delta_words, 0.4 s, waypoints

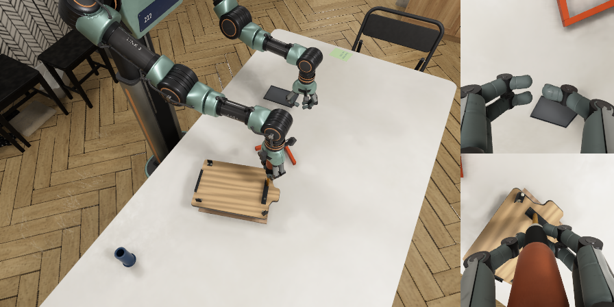R 88 890 521, -3 100 -3, 54 0 -84, 18, tips 0 -22 144, 12 15 146, -12 12 146. L 241 948 859, 0 100 0, -99 0 12, 11, tips 0 15 130, 12 -14 131, -12 -13 131. Base. Camera 1088, -4 83 56, 100 5 0

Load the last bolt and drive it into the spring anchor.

R down 6 away 1 tipaway 0 close 15t500531484i500474486m500476488 L right 1 open 1t500499499i500499501m500500499 B500500500
